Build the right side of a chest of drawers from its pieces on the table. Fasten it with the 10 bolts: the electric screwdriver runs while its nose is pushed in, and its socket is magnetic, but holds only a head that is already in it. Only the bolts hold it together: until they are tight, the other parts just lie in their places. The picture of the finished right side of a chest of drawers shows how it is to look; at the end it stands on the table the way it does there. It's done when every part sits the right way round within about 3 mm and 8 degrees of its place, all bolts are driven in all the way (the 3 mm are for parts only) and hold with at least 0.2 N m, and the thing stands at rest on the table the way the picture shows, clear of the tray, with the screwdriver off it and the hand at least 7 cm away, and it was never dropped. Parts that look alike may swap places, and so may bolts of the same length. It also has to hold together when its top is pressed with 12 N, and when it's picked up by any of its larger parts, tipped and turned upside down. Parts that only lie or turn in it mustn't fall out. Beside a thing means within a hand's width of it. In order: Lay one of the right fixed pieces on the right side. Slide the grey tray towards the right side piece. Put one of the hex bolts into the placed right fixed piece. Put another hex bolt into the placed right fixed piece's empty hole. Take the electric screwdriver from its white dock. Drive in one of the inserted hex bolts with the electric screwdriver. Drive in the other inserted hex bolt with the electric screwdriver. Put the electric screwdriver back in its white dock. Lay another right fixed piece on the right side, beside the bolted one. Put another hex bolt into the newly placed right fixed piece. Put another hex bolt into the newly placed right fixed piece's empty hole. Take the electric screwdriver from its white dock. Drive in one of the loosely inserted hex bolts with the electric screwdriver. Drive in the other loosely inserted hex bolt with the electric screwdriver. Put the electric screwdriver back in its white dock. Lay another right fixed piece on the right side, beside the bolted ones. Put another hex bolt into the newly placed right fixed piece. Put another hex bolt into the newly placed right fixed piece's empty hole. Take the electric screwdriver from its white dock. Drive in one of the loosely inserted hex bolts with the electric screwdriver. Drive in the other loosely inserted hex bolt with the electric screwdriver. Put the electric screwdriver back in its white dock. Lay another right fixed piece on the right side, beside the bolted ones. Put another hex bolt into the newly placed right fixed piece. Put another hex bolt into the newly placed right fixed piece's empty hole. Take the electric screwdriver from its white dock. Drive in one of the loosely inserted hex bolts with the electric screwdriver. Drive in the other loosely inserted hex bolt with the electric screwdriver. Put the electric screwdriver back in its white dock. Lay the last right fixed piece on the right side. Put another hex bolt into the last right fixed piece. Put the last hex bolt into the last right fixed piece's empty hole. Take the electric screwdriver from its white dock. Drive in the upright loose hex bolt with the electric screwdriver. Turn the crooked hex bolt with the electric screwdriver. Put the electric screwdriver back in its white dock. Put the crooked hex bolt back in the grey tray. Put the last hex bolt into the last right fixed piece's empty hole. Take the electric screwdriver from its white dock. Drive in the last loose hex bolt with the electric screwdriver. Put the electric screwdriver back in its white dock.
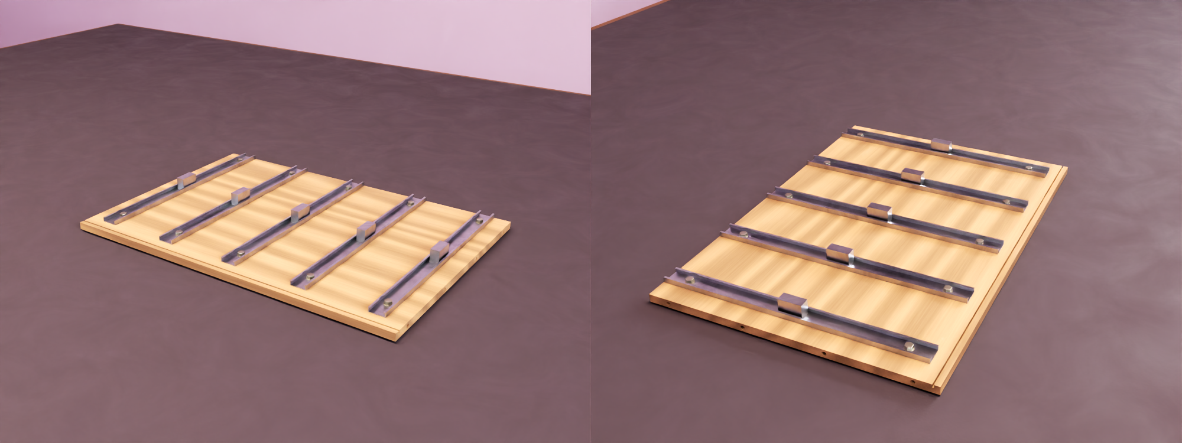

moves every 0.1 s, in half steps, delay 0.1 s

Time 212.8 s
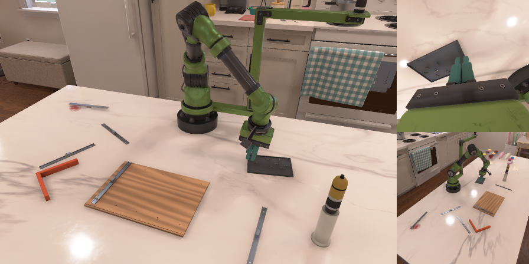C533 R541650442495597522410486541006e496544465

R448498486517568514500
R448498484517568514500
R448496484519568516500
R446498486521566515500
R445500488521566515500
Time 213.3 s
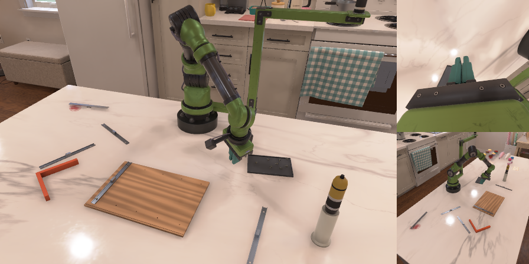C533 R527649438503592539456466583006e490546463

R447500490521566515500
R448498493523566515500
R446498492526566514500
R444500492526566514500
R444500494526566514500
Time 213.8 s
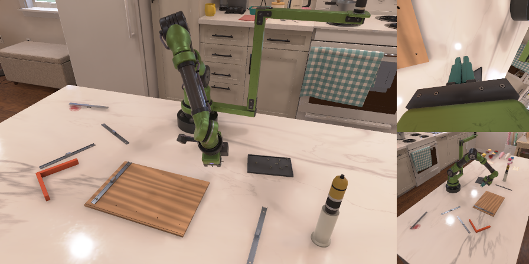C533 R513648435520583552516445582006e483549461

R444498494528566514500
R446498496528564512500
R446498496530564511500
R443496500533564509500
R440494501533562507500
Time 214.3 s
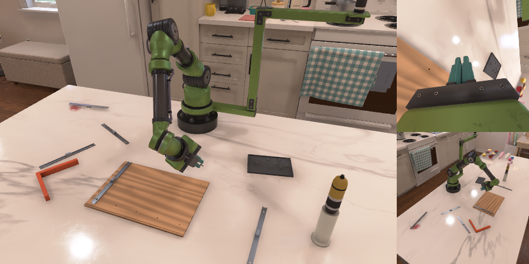C533 R498648434544573553564434539006e474553461

R440496501533562507500
R442498502534562505500
R442498502536562504500
R440498501536562502500
R440498503536562502500
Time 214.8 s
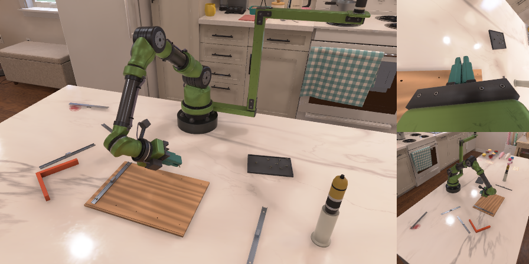C533 R482647434568561541572435475006e464558462

R439500507539560500500
R439500509540560496500
R439498509539560492500
R439498509539560490500
R437498509539560490500
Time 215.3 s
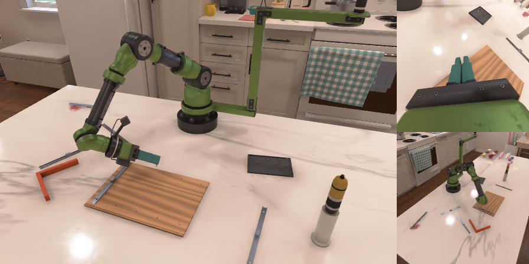C533 R465646436586548515540454420006e453563466

R434496512540558486500
R433494514538558484500
R437498515537556481500
R442502514533550483500
R457512511523536487500
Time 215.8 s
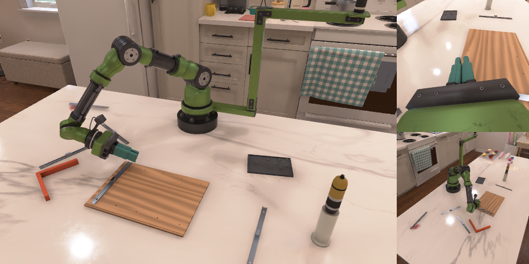C533 R447645439591536481485487402006e444568472

R474518509514524491500
R487518505507512495500
R495512503
R500506500500500500500
R500502500
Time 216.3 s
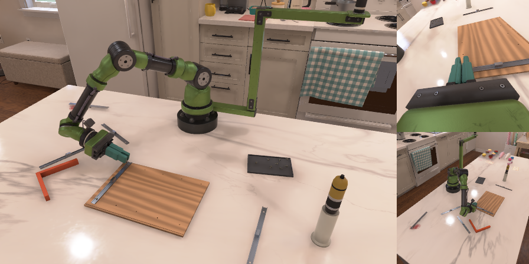C533 R440649441589533467465501406006e440573473

hold
hold
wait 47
R500504500
R502506502500502500500
R502508502
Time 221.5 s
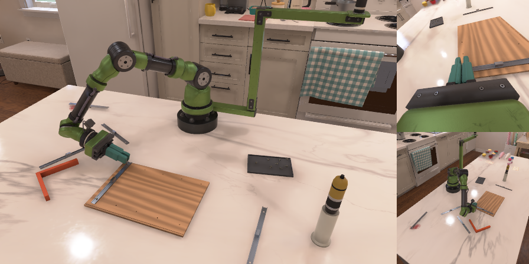C533 R440649441589532467465501406006e440573473

R502508500
hold
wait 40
R498500500
hold
hold
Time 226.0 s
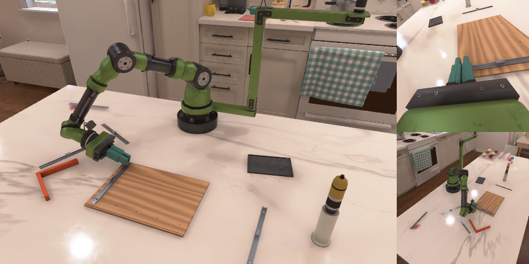C533 R441651441588532467464501407006e440574473

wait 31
R500502500
R500506500
R500508500
R500506500
R502504500
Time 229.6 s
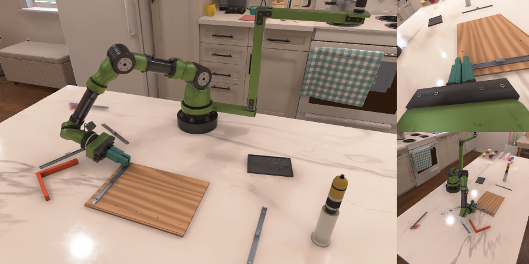C533 R441652441589532467464501407006e439575473

R502504500
R500504498
hold
R500502500
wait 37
R500502502
R499502504
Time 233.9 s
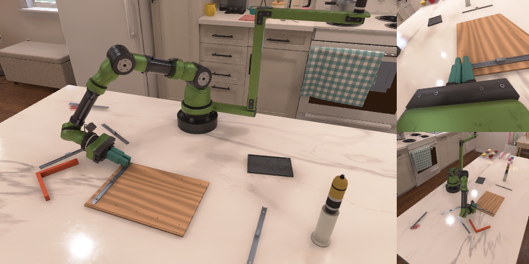C533 R441653441589532466464501407006e439575473

hold
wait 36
R500500500500500500514
R500500500500500500504
hold
R500498500
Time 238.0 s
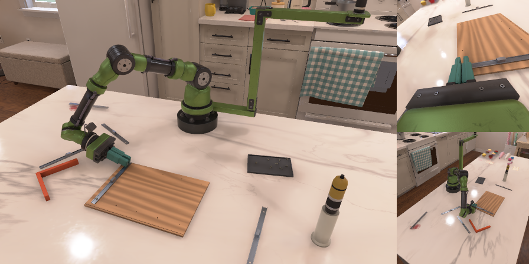C533 R441653441589532466464501407006e439575473

R500496500
R500492500
R500488498500500500513
R500488498
R500488500
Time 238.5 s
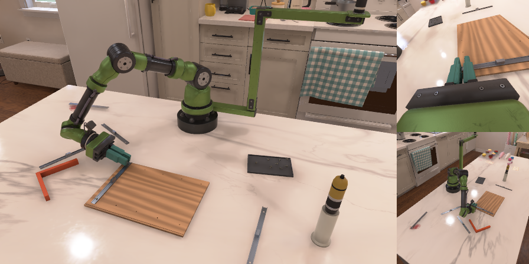C533 R441651441588532466464501407010e439574473

R500490502
hold
hold
hold
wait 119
R500498498500498502500
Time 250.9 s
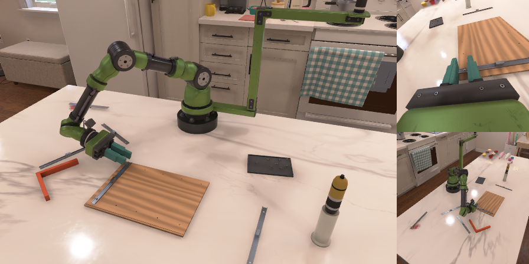C533 R441649441588532466464501407023e440573474

R503494495500496502529
R514486485497486505500
R529476470493472513500
R545468453487456520500
R556466439485446523500
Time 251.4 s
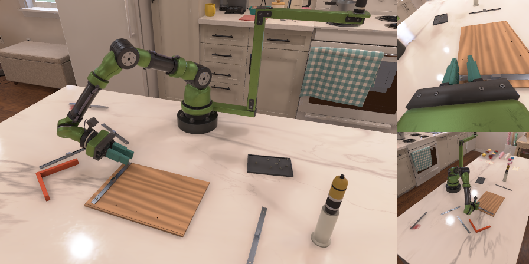C533 R445645437590538479479496402028e443570471

R562466434482442527500
R564466434480440526500
R568464435478442526500
R571464438476446525500
R573466438474448523500
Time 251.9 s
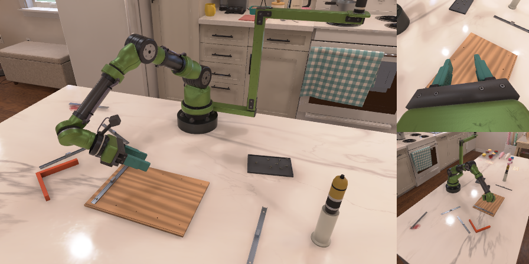C533 R462636419579559517535479409052e458563461

R573468436475450521500
R576470435473450521500
R579470438471452520500
R583470440471454518500
R585472441469456518500
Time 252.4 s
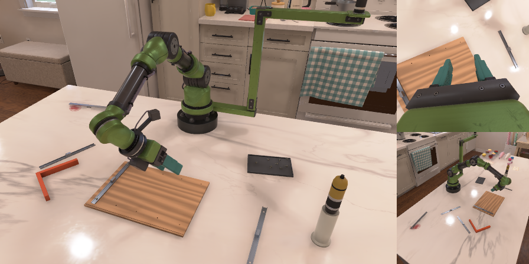C533 R483627402553579531577472443052e475559455

R588470444468458515500
R590468446468458514500
R592468446469460512500
R591470448467462511500
R593470451467462511500
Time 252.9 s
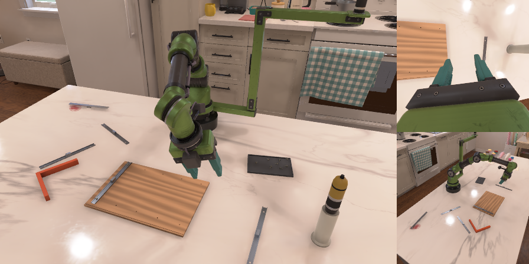C533 R507619387530593522595473486052e491558452

R594468455465464509500
R595468459466466507500
R598468462466466505500
R602468465467466503500
R605466468467468503500
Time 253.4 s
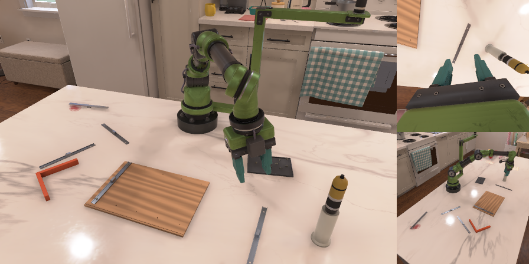C533 R534611376519598500595482526052e505557452

R606464472467470501500
R606462476467472499500
R605462480467472499500
R606466484468474497500
R595478486472478496500
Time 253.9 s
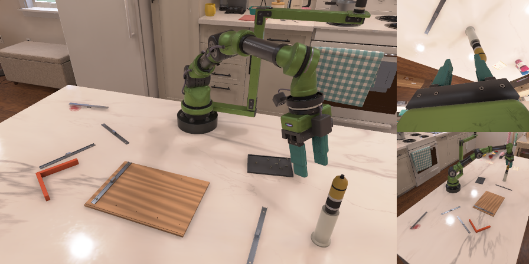C533 R562601369521595475583495555052e518559453

R576492488478482497500
R551504493484488497500
R525508497492494498500
hold
R500502498
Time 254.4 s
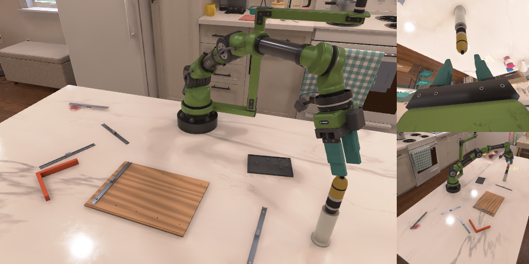C533 R577600368527590465576503565052e524561455

hold
hold
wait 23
R500502500
R502514498
R504530499504500501500
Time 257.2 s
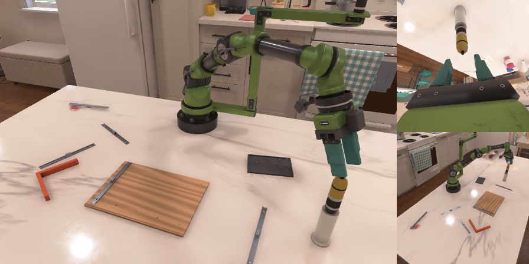C533 R577600367527590465576503565052e524561455

R504554499507500504500
R505572497509498506500
R503580497511498506500
R498574498511500505500
R498552500
